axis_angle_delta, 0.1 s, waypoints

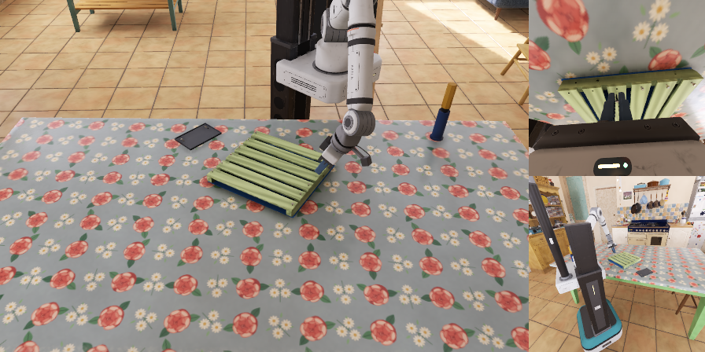R 353 -443 831, -43 -10 -90, 21 -98 1, 6. Base. Camera 957 -1316 1672, -54 55 -64, 72 69 0

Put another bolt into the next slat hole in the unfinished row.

position: -0.1 -0.3 -0.7; rotation: 0.11 -0.14 -0.98 0.6; gripper: 0.0
base: 0.0 0.0 0.1
